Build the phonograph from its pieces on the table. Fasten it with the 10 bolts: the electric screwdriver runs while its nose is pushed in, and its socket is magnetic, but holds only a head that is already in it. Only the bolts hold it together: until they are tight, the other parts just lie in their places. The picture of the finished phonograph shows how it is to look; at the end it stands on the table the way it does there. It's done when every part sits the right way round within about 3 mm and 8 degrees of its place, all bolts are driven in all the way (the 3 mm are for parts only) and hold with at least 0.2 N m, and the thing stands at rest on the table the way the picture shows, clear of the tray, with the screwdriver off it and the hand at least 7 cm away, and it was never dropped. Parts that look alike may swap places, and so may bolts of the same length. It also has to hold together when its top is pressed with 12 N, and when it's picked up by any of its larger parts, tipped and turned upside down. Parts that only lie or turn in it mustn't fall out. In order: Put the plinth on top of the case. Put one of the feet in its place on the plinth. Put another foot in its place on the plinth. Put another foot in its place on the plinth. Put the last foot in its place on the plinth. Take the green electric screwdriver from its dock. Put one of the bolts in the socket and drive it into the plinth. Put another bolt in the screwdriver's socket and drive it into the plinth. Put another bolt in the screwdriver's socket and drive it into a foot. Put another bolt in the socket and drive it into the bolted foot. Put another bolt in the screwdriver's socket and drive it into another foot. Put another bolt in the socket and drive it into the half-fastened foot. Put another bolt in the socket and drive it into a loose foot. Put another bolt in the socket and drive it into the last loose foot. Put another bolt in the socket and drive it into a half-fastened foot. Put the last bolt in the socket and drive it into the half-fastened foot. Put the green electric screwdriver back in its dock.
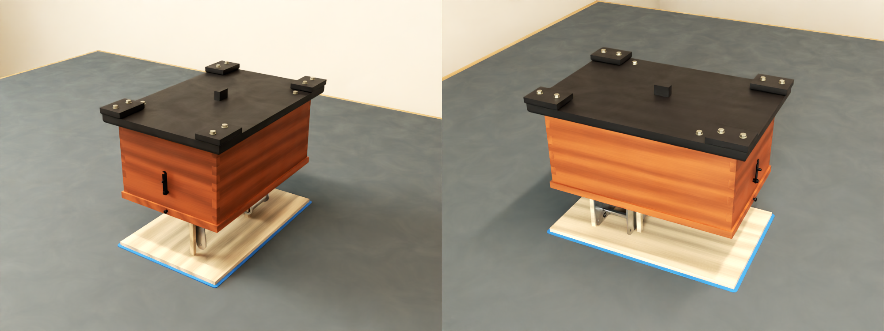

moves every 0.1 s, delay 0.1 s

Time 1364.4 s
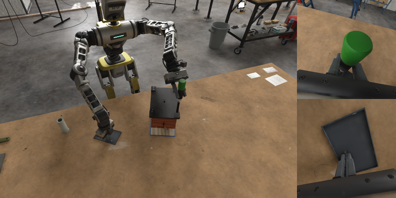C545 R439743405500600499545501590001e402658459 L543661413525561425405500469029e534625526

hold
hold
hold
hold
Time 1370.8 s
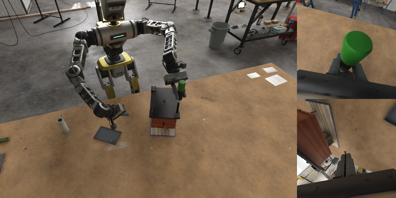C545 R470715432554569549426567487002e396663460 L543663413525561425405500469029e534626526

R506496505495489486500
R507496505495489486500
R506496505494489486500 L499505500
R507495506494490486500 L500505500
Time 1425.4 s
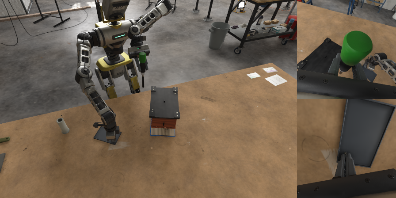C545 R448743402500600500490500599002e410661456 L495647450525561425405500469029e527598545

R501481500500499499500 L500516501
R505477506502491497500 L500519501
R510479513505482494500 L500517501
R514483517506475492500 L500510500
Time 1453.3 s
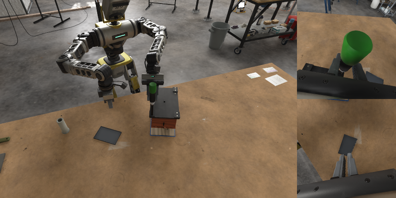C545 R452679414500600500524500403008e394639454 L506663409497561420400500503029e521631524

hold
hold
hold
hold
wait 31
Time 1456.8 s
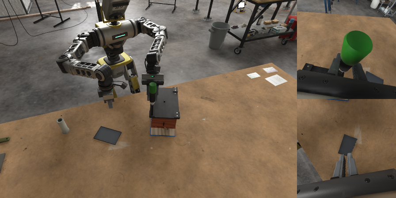C545 R452679414500600500524500403008e394639454 L506663409497561420400500503029e521631524

hold
hold
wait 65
L500502499
L500493499
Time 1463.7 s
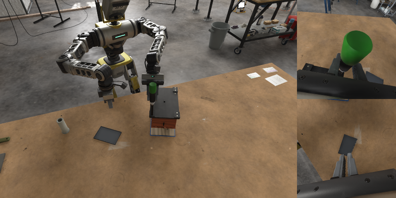C545 R452679414500600500524500403008e394639454 L506663409497561420400500503029e521631524

L500482502500501500500
L498472509500503500500
L494473522501506500500
L490489536501512500500e535483526
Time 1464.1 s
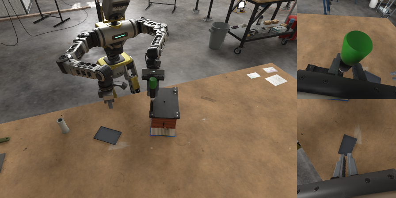C545 R452679413500600500524500403008e394639454 L506655412495561421400500506029e522628525

Re499497500 L489501547501518500500
L488507553501522500500
L487507553501523500500
L487508550500521500500
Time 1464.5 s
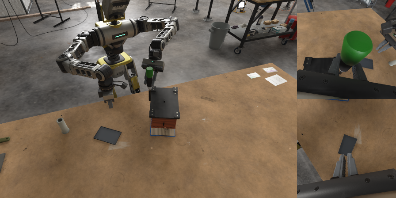C545 R452679414500600500524500403008e393638454 L501656432475562426406500533029e540623538

L488506545500517501500
L491504534500512501500
L495503522500507501500
L497502510500504501500
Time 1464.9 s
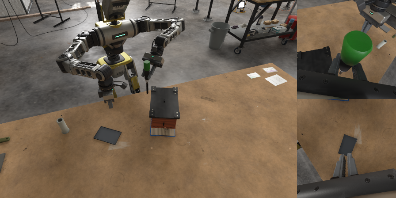C545 R452679414500600500524500403008e393638454 L497658449459562433415500553029e551628550

hold
L500500500500500500500
hold
hold
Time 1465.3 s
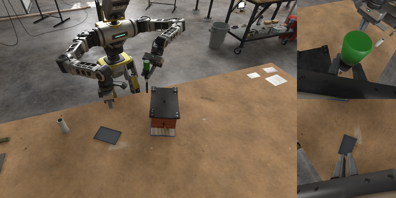C545 R452679413500600500524500403008e393638454 L497659451457562434416500554029e553629552

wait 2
R498500500 L498499500 B500500495
R493500500500501500500 L494499498500501500500 B500500486
R484500499500503500500 L488499495500503500500 B500500475
R478500498500504500500 L483499492500504500500 B500500465
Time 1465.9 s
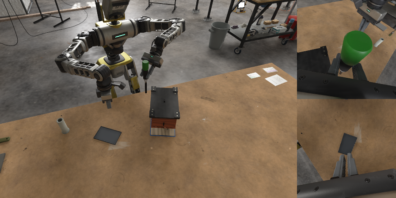C545 R448679413500600500522500402008e390639455 L494659449455561435417500556029e552629549

R476500499500504500500 L481499492500504500500 B500500456
R477500501500504500500 L482499494500504500500 B500500449
R479500502500504500500 L483499496499504500500 B500500441
R481500503501504500500 L484499497499504500500 B500500435
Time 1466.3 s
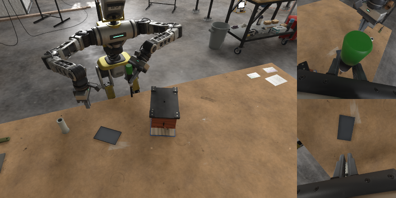C545 R418679414500600500503500400008e368639464 L470659441444562445430499571029e543630529

R483500504501503500500 L485499498500503500500 B500500429
R486500504500503500500 L488499499500502500500 B500500425
R488500504 L490499500500502500500 B500500423
R492500504500501500500 L493499500 B500500422
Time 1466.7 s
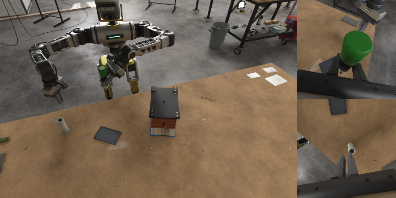C545 R378679424500600500477500403008e342640485 L435659437431562461451500587029e528631505

R495500503500501500500 L496499501499501500500 B500500421
L498499501 B500500422
L501499500 B500500425
R504499498 L504499499 B500500429
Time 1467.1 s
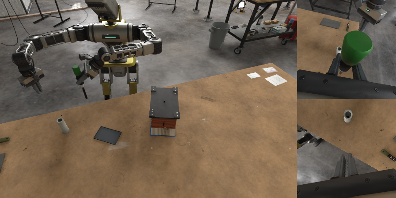C545 R342679445500600500453500412008e323640513 L401659442424561480475500597029e508631485

R507499495500499500500 L507499498500499500500 B500500434
R509500493500498500500 L509499497501498500500 B500500441
R510500491500497500500 L511499496500497500500 B500500448
R511500488500497500500 L513499494500497500500 B500500456
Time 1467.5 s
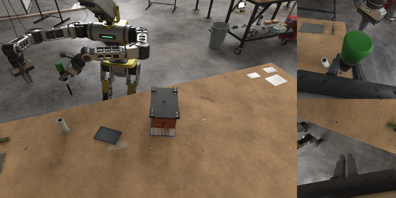C545 R321679464500600500437500422008e315640535 L378659451421562495493500600029e491631472

R512500486500497500500 L515499493500497501500 B500500465
R514500484500496500500 L516500492500496501500 B500500475
R515500483500496501500 L518500491500496500500 B500500485
R516500482500496501500 L518499490500496500500
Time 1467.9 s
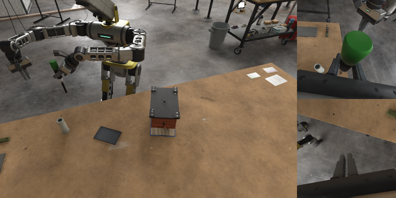C545 R315679472501600500432500426008e314639543 L371659455421561499499500600029e486630467

R514499483500496500500 L517499491500496500500
R511499487500496500500 L513499493500497500500
R506500494 L507499497500498500500
R502500498 L503499499
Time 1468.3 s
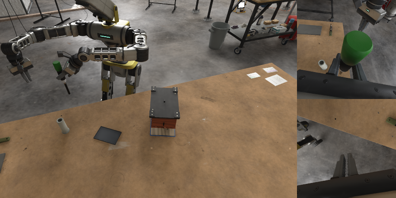C545 R320679466500600500436500423008e318639537 L377659452421561495494500600029e491630467

hold
R501500500
hold
hold
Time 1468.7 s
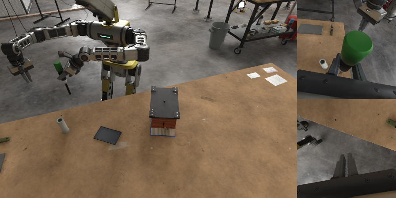C545 R321679465500600500437500423008e318639536 L378659451421561495493500600029e492630467

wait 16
L500500498
L497504491
L492508481
L487513470
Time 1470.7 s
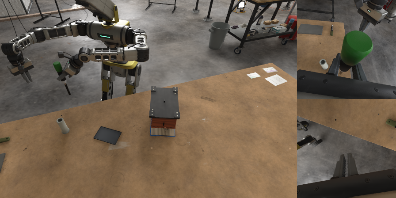C545 R321679465500600500437500423008e318639536 L377659450421561495494500600029e491631466

L484517462
L482518459500500501500
L481518458
L483519460
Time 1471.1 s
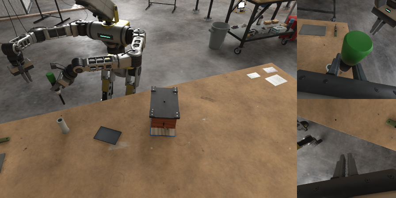C545 R321679465500600500437500423008e318639536 L370666434421561496494500600029e480639465

L487520467
L493519481
L498515493
L500508499
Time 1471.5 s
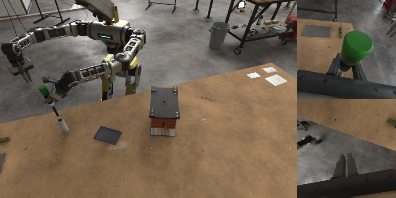C545 R321679465500600500437500423008e318639536 L364675421421561496494499600029e464646468

hold
hold
hold
hold
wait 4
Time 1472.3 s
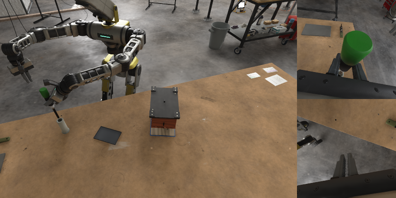C545 R321679465500600500437500423008e318639536 L364678421421561495494500600029e464647468

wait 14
L501506500
L501515499
L501524499
L501528500
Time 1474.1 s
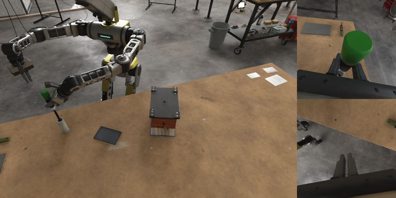C545 R321679465500600500437500423008e318639536 L364682420421561495494500600029e464649468

L500531500
L500532500
L500531500
L500528499
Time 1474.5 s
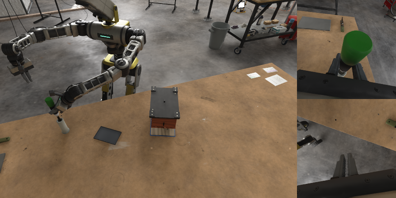C545 R321679465500600500437500423008e318639536 L364696420421561495494500600029e463656470

L500521499
L500514500
L500509500
L500508500
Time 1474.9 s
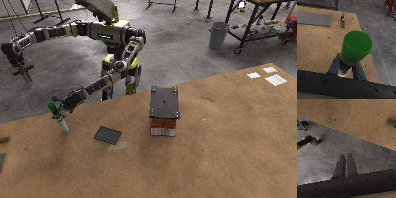C545 R321679465500600500437500423008e318639536 L364705420421561495494500600029e460661472

L500508500
L500507500
L500504500
hold
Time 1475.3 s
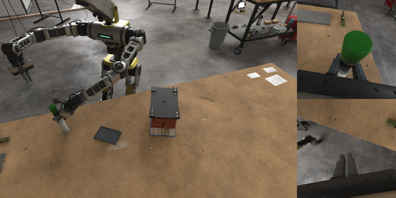C545 R321679465500600500437500423008e318639536 L364708420421561495494500600029e458663473

hold
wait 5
L500501500500500500531
hold
hold
